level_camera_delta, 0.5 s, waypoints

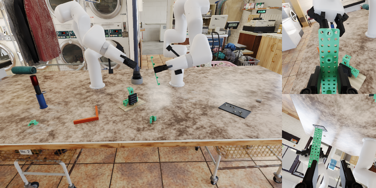R -60 247 871, 85 53 -1, -23 39 89, 39. L 88 271 840, -97 25 1, 8 25 96, 28. Camera 525, -1 45 89, 100 3 0

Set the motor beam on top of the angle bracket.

R550516490529517466500 L480464524510498529473
